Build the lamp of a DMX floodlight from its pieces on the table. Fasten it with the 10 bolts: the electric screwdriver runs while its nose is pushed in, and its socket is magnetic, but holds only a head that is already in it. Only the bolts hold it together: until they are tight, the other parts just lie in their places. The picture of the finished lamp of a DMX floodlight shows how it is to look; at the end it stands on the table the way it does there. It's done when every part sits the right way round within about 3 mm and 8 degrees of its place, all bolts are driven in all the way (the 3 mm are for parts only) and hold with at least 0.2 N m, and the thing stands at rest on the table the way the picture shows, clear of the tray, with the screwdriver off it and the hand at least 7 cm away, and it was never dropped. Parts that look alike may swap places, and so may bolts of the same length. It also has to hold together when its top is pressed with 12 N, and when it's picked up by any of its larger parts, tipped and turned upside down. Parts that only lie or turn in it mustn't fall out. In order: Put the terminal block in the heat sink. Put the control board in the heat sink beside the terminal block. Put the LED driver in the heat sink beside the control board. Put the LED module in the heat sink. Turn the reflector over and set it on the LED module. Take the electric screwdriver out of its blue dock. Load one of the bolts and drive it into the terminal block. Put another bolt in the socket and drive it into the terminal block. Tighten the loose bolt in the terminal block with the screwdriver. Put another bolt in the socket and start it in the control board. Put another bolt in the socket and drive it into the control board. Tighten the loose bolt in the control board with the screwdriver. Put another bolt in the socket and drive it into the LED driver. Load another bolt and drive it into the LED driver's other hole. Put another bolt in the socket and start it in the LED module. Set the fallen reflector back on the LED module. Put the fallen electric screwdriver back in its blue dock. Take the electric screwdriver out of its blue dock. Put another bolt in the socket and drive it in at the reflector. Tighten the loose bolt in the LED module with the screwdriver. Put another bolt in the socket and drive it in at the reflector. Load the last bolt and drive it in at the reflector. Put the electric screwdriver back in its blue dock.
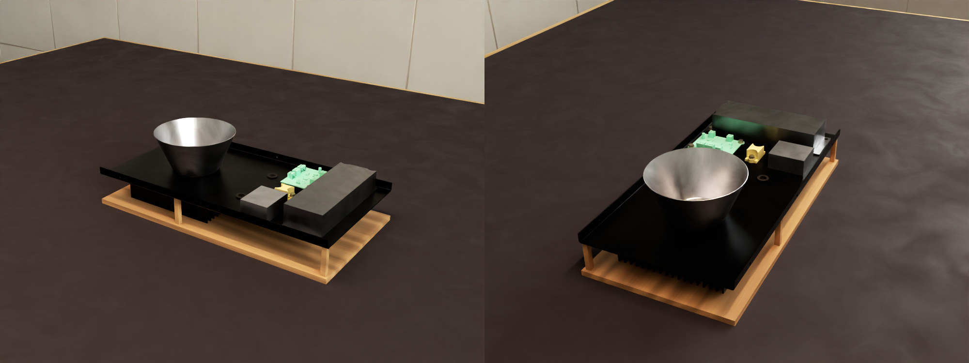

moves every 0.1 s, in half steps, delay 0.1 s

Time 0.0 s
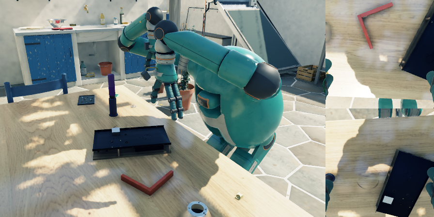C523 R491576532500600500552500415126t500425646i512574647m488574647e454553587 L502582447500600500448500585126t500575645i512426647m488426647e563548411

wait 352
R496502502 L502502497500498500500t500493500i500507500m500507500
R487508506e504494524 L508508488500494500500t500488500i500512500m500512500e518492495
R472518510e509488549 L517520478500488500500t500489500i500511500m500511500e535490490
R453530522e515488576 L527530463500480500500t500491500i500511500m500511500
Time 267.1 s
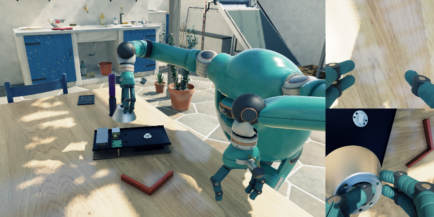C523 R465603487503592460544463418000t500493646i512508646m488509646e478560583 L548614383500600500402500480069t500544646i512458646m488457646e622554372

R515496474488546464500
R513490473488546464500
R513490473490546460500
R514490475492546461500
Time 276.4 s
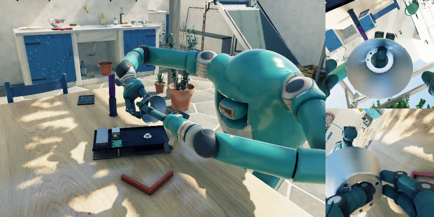C523 R483589452535538415429570502000t500493645i512508646m488509647e475566576 L495584442443499582430448451118t500568645i512433647m488434647e600586371

Rt500504498
hold
Lt500498500i500501500m500501500
Rm500497499 Lt500495500i500505500m500505500
Lt500495500
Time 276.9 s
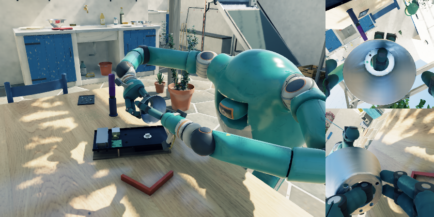C523 R483589452535538415429570502000t500493645i512508646m488509647e475566576 L494584444443499582430448451116t500567645i512434647m488434647e598586372

Lt500496500i500504500m500504500
Li500504500m500504500
Lt500498500i500504500m500504500
Lt500498500i500504500m500504500
Lt500497500i500504500m500505500
Lt500497500i500504500m500505500
Lt500496500i500505500m500505500
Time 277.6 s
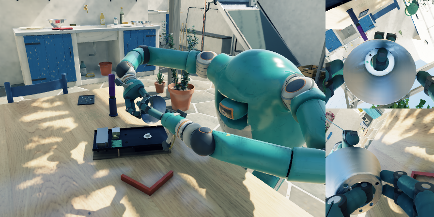C523 R483589452535538415429570502000t500493645i512508646m488509647e475566576 L494584444443499582430448451101t500561645i512442647m488442647e598586372

Li500505500m500505500
Lt500501500i500505500m500499500
Lt500499500i500501500m500501500
Lt500495501i500502500m500504500
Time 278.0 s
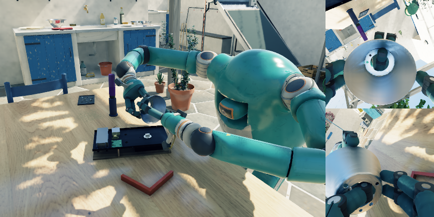C523 R483589452535538415429570502000t500493645i512508646m488509647e475566576 L494584444443499582430448451095t500558645i512447647m488446647e598586372

Lt500494501
Lt500493501i500504501m500505501
Li500505500m500505500
hold
hold
hold
Rm500498499
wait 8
Rt500503499i500496498
Rt500501500i500499500m500499500
Rt500499500i500501500m500501500
Rt500498500i500502500m500502500
Rt500497500i500503500m500504500
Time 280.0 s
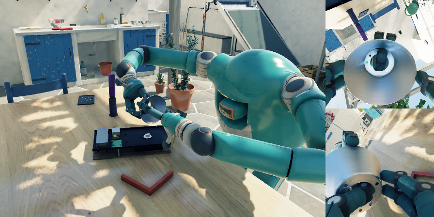C523 R483589452535538415429570502000t500492646i512509646m488509647e475566576 L494584444443499582430448451093t500558646i512448646m488448646e598586372

Rt500496500i500505500m500505500
Rt500492499i500505500m500505500 Lm500504501
Rt500491499
hold
